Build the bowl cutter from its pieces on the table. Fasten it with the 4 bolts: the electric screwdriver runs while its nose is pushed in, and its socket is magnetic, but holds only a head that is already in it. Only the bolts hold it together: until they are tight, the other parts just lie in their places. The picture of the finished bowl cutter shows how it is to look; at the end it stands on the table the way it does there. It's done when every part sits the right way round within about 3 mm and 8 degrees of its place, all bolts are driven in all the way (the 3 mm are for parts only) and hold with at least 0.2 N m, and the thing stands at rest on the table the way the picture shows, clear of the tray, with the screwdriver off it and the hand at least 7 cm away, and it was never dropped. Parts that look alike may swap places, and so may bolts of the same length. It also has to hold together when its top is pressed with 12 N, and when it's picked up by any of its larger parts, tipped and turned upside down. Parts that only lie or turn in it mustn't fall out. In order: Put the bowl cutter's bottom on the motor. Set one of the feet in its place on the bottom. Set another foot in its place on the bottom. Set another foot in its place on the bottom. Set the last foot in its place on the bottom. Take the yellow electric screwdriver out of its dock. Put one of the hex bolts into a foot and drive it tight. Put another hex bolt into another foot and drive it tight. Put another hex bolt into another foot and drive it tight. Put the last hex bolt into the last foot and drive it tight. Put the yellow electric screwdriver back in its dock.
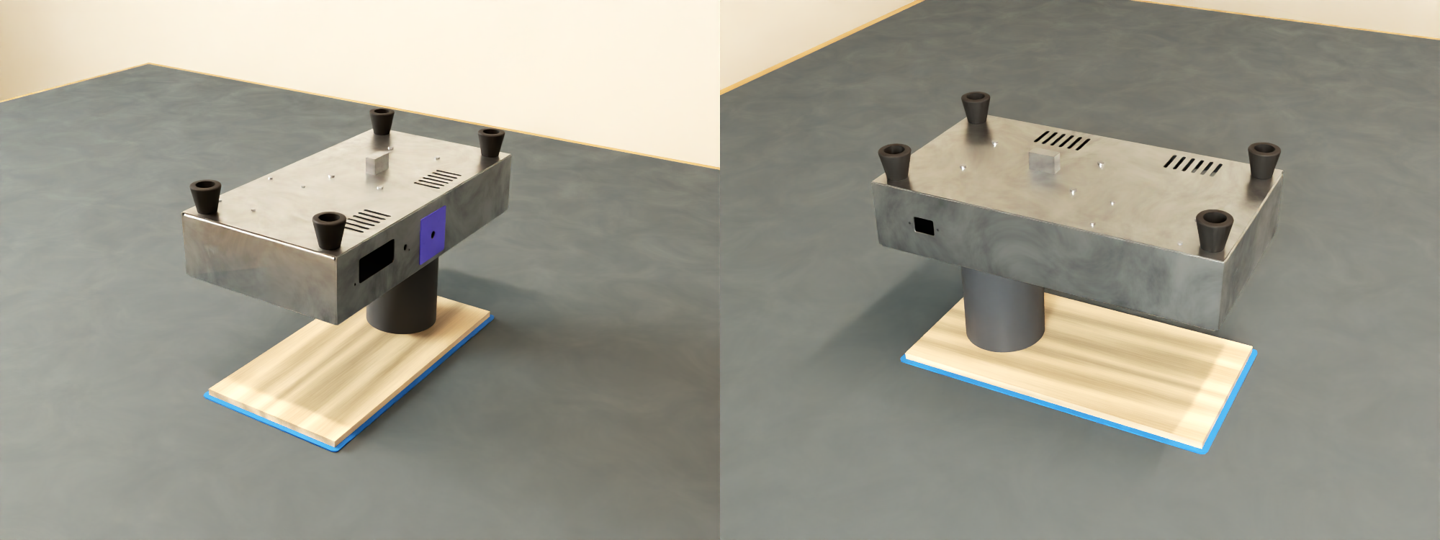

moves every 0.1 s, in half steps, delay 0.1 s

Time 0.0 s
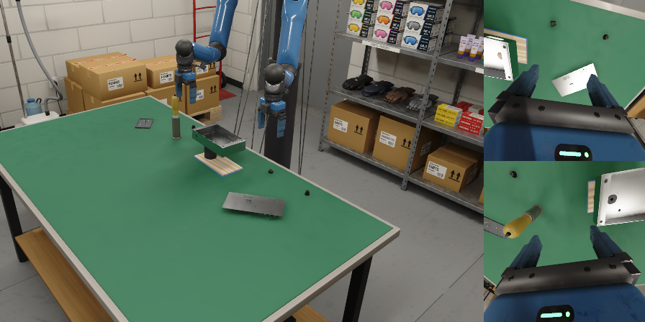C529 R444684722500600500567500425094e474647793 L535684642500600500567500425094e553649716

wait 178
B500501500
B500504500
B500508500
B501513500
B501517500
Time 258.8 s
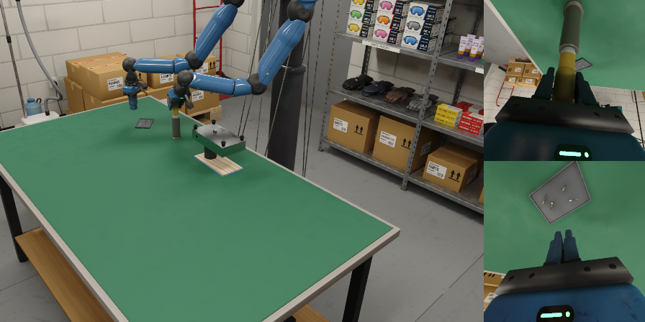C529 R367726791500600500466500406007e446661805 L426705750469579553414500449039e524665728

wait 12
L500496500
L500482500
L500466500
L502448499
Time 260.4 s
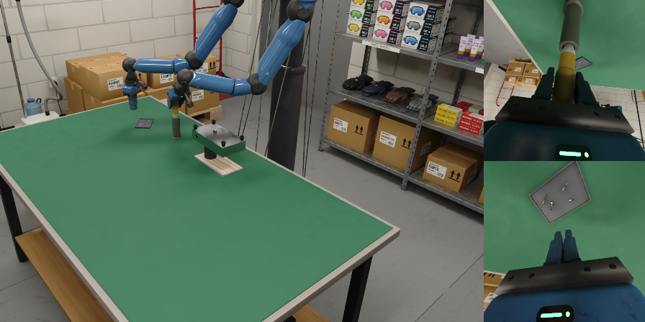C529 R367726791500600500466500406007e446661805 L426702750469579553414500449039e523665728

L504434499
L502430499
L500434500
L500434500
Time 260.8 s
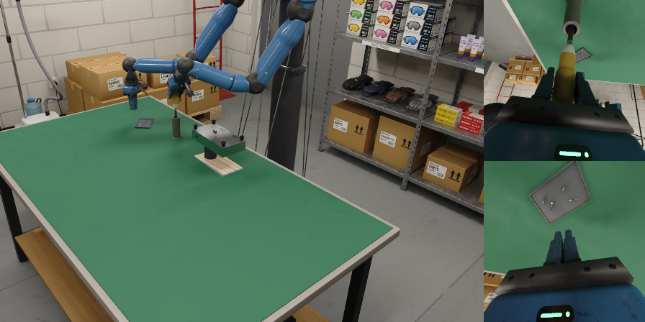C529 R367726791500600500466500406007e446661805 L426688750469579553414500449039e522664728

L500436500
L501442502
L501452502
L501462502
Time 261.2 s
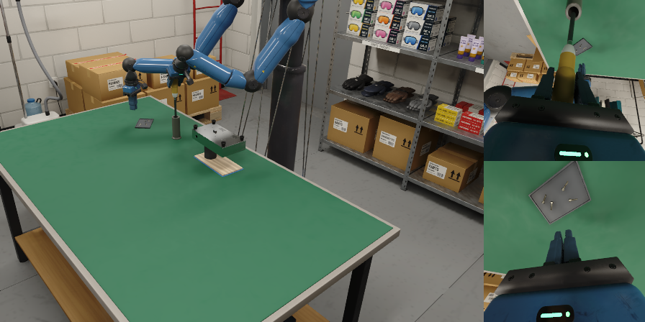C529 R367726791500600500466500406007e446661805 L426675750469579553414500449039e518662728

L500472500
L500486500
hold
hold
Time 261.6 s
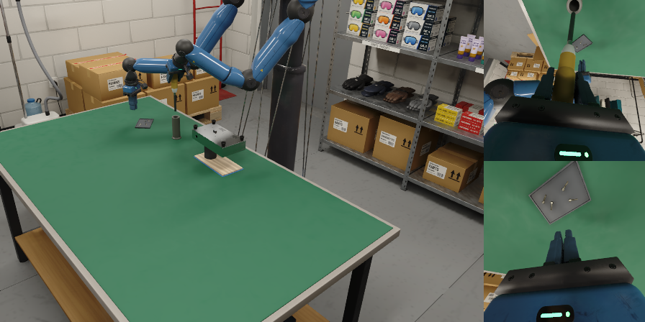C529 R367726791500600500466500406007e446661805 L426671750469579553414500449039e515660727

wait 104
R510504503500506500503
R528516510500518500503
R540528514500530500503
R543540515500542500503
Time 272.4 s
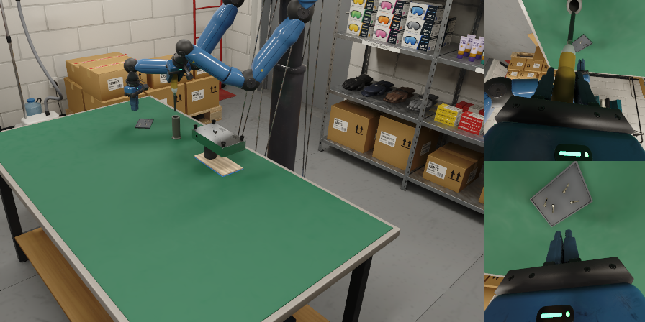C529 R369728792500600500460500408007e448663806 L426671750469579553414500449039e515660727

R535544512500540500497
R519540505500528500500
R505528502500516500500
R503514501500508500500
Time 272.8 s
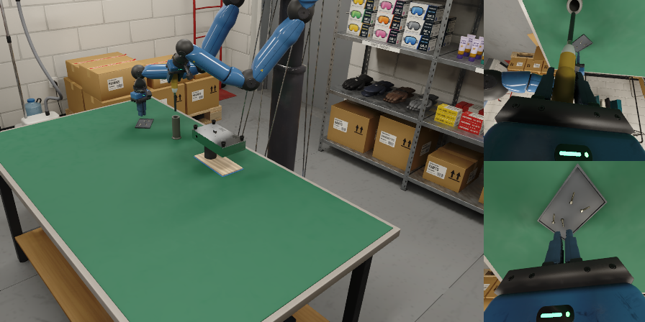C529 R376737794500600500437500422005e455667807 L426671750469579553414500449039e515660727

R500502500500502500500
R502498499
hold
hold
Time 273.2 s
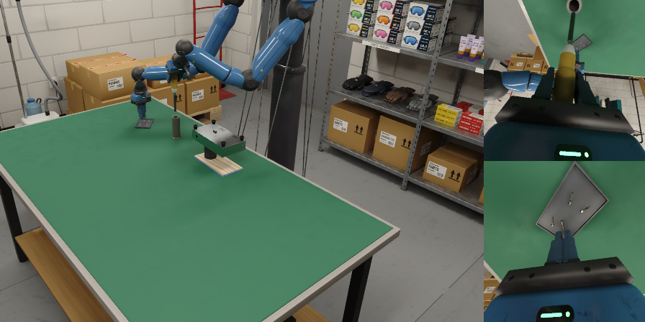C529 R376738794500600500434500425005e455667807 L426671750469579553414500449039e515660727

hold
hold
hold
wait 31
R502502499
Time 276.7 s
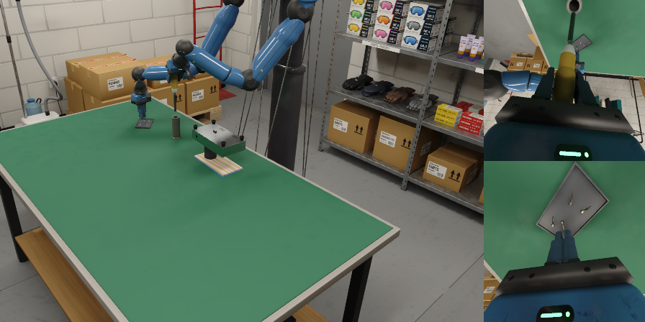C529 R377738794500600500434500424005e455667807 L426671750469579553414500449039e515660727

R504506499
R505508496500498500500
R504508494500496500500
R505508496
